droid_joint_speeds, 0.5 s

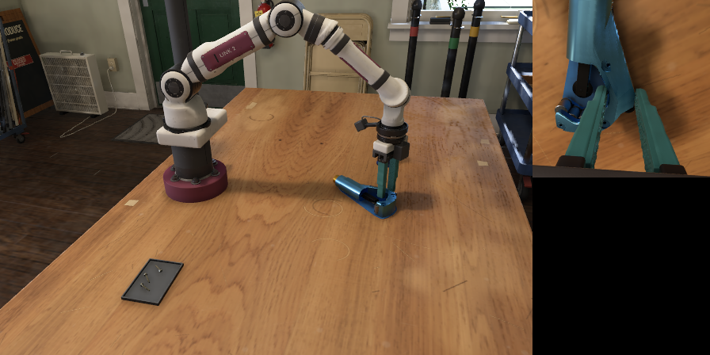R joints -5 56 75 -14 57 21, 497 43 31, 1 0 -100, 53 85 1, 30. Camera 508 -885 581, -29 82 -49, 95 30 -5

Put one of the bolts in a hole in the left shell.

[0.00, 0.00, 0.00, 0.00, 0.00, 0.00, 0.44]
